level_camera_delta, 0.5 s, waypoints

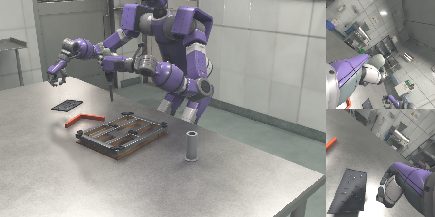R -550 543 1768, 0 100 0, -69 0 -72, 1, tips 17 35 106, 18 59 108, 6 43 74, -10 40 66. L -266 327 1479, -62 -1 78, 78 0 62, 0, tips 35 -64 103, 20 -38 67, 5 -37 67, -9 -34 62. Base. Camera 636, 0 35 94, 100 1 0

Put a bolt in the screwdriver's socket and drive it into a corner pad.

R526524466497557498501t500500501i500500500m500500500r500500500 L500500500499500500500t499498499i502491491m500490492r499491489
